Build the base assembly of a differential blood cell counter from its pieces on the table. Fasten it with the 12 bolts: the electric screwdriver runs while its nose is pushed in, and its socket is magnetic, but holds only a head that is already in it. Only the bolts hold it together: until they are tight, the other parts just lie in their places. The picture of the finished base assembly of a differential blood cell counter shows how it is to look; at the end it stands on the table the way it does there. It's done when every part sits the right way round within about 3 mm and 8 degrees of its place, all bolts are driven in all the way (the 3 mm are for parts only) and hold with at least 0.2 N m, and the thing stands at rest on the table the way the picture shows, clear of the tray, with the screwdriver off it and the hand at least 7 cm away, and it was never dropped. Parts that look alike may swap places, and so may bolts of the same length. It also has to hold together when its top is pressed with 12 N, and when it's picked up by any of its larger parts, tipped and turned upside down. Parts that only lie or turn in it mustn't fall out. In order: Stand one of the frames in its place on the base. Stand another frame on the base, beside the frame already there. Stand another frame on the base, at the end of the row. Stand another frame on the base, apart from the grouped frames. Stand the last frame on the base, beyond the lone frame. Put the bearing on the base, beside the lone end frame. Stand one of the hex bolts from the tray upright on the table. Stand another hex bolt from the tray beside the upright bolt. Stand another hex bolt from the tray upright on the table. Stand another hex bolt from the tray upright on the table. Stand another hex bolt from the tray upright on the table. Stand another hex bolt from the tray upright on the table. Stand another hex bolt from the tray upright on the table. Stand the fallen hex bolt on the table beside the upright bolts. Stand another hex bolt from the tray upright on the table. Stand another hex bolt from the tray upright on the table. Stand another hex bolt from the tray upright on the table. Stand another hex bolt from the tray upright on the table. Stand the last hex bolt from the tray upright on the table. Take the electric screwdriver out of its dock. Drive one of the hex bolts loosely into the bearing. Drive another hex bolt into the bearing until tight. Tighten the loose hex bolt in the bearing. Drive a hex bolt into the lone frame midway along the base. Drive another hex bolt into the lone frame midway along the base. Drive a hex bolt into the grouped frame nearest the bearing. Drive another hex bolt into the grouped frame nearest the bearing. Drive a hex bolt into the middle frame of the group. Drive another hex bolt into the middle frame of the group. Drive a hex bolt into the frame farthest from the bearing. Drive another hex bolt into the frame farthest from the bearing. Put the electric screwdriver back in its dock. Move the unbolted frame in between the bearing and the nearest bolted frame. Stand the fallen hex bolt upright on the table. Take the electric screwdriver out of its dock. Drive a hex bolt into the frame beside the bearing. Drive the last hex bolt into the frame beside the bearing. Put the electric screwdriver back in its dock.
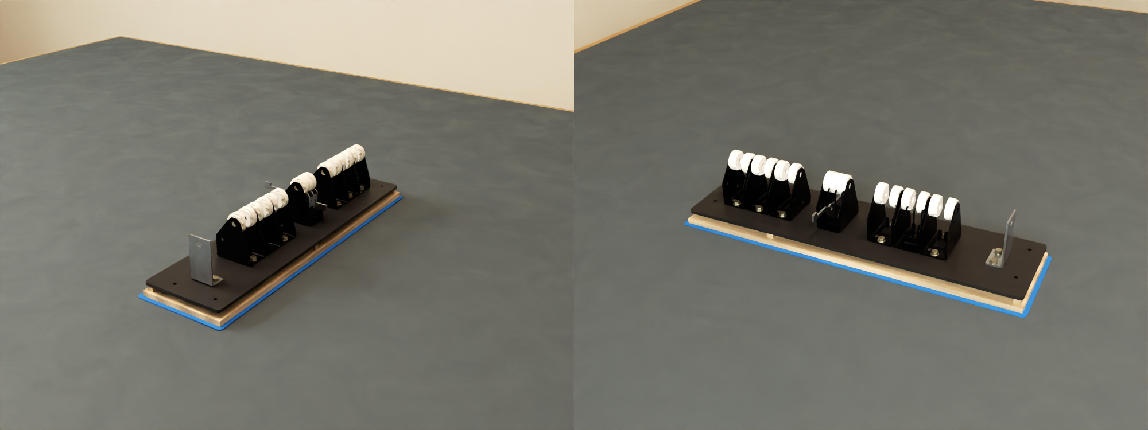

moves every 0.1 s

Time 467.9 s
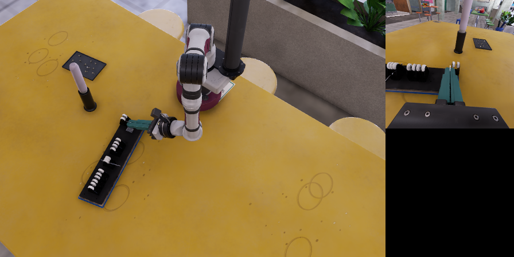C559 R446763417415541534537500593000

R499503504
R499503504500500499500
R499503503
R499502502
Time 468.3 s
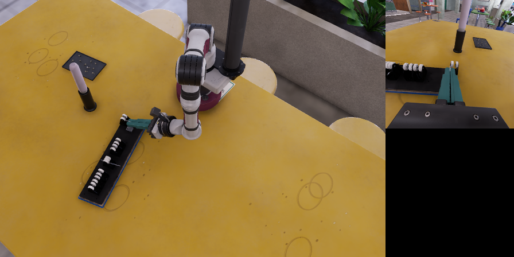C559 R446765419416542534537500593000

R499501501
hold
R498501500
hold
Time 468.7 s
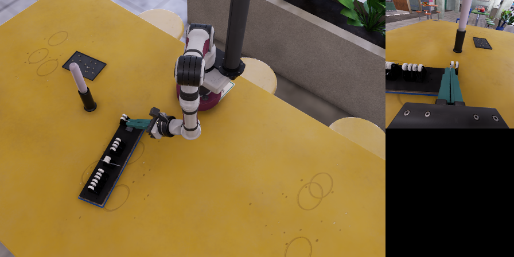C559 R445765419416542534537500593000

R499501500
R499501501
hold
R499501501
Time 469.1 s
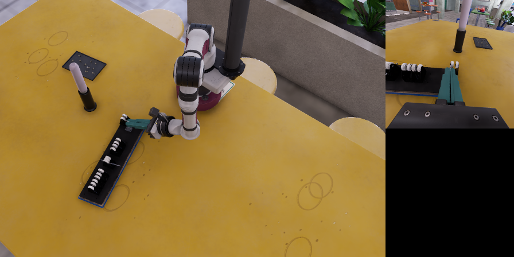C559 R445765419416542534537500593000

R499501501
R498501501
hold
R499501500
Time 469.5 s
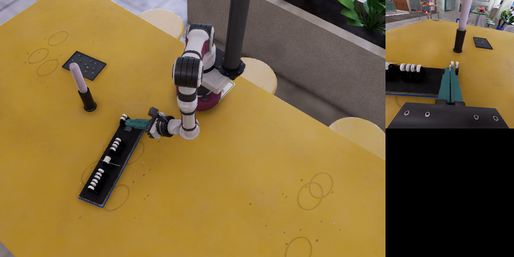C559 R444766420416542534537500593000

R499502500
hold
R499501500
R500500500
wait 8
R500500500500500500532
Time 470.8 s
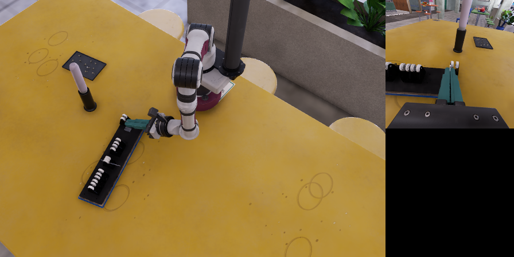C559 R444766420416542534537500593000

hold
hold
hold
hold
